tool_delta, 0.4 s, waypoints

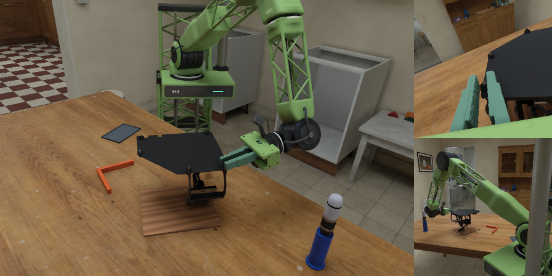R 59 431 646, -89 18 -42, -43 1 90, 14. Base. Camera 643, 3 48 88, 100 -5 0

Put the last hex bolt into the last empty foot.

R501501500500500500495 B500500500
